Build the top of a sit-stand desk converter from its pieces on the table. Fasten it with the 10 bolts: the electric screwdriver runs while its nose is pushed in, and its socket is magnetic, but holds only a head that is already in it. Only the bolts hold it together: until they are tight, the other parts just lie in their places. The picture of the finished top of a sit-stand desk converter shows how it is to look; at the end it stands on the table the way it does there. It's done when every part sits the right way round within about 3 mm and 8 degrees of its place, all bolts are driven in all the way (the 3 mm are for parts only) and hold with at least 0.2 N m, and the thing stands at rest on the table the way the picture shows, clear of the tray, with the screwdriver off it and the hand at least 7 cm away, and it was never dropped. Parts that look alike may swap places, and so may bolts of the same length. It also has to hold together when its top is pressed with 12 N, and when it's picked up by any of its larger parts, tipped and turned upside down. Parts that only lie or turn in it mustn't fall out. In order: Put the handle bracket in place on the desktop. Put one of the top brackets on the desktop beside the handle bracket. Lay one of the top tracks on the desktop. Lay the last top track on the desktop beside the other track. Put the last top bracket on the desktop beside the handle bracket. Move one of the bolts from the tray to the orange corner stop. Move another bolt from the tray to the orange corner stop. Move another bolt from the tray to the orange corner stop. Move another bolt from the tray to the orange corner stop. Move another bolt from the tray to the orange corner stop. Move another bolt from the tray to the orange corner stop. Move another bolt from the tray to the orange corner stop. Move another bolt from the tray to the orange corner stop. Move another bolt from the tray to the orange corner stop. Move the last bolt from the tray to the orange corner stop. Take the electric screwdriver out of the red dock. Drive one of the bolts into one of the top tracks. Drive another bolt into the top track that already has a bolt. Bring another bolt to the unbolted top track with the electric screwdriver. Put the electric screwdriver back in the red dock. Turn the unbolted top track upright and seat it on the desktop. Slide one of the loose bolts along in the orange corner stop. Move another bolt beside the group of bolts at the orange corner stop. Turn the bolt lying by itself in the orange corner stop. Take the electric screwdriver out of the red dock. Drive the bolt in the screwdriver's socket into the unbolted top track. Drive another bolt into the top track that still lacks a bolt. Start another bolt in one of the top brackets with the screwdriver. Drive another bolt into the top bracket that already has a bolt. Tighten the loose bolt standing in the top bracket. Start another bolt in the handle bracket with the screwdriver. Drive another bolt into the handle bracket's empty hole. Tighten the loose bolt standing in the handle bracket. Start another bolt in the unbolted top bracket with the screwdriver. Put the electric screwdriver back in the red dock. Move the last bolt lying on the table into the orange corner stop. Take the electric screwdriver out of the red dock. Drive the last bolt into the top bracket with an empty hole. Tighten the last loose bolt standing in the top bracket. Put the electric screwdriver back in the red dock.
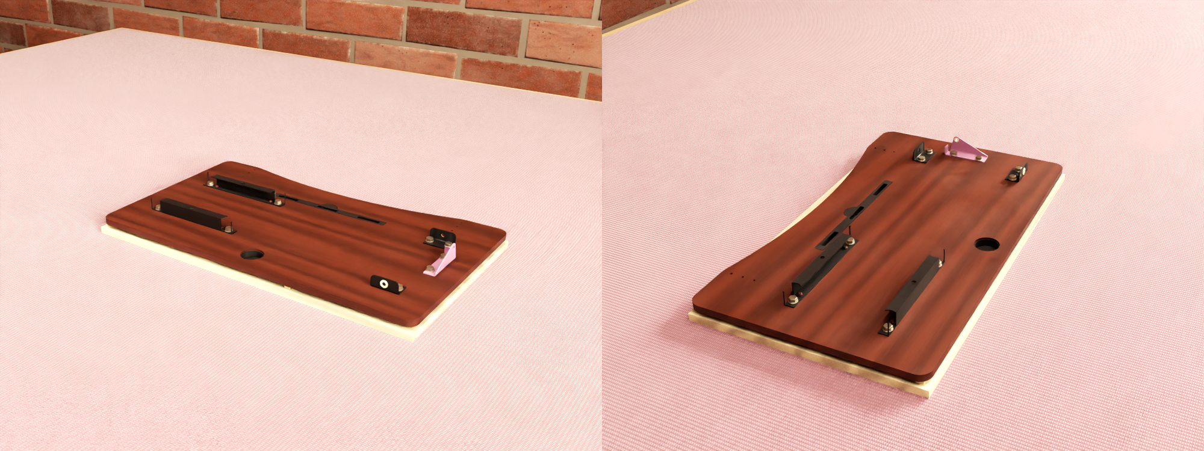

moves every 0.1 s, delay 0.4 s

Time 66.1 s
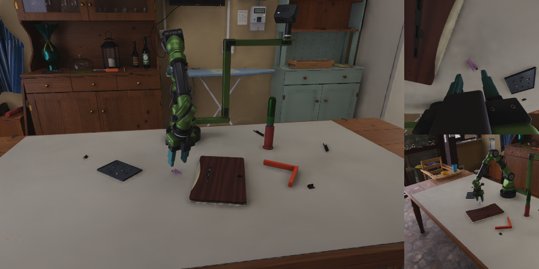C521 R477618477483595524419500442044e474511519

R500503500495488493500
R500504500496490494500
R500504500497492495500
R500505501498495497500
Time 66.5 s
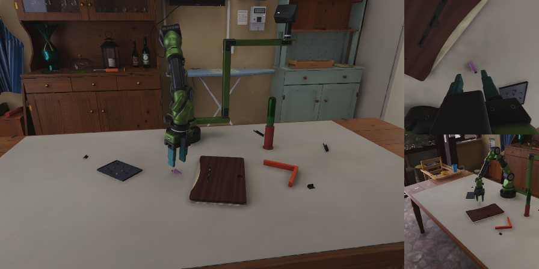C521 R476619477490599508434500425044e471507526

R501504501499498498500
hold
R500500500500500500500
hold
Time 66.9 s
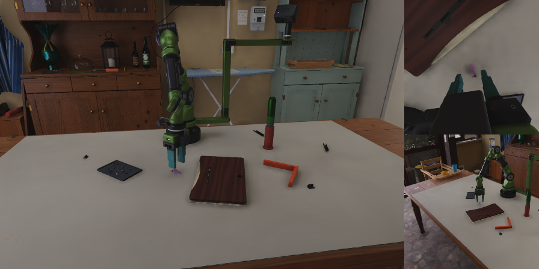C521 R476620477498600501447500415044e468506528

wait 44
R499501500500500500484
R498505500500499500500
R498508501
R499508501
R499507501
